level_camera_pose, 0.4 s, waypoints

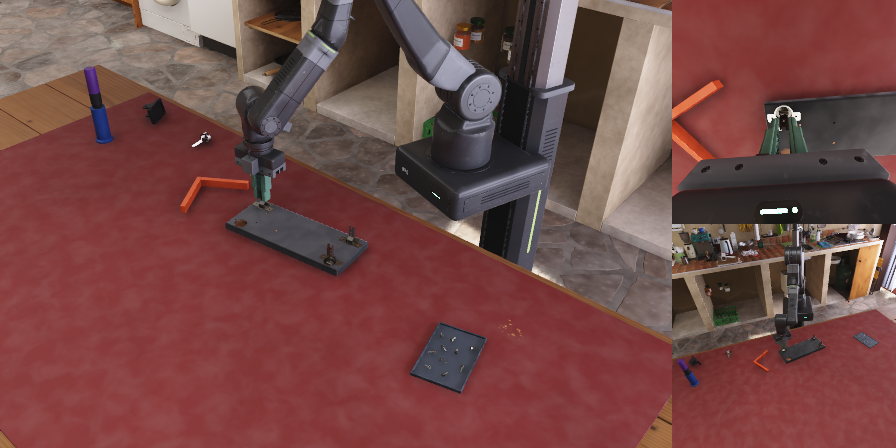R -173 919 1392, 0 100 0, 83 0 -56, 12. Base. Camera 971, 0 59 81, 100 0 0
R457730598500600500583500444012 B500500500

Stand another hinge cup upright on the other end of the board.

R457730597500600499583500444024
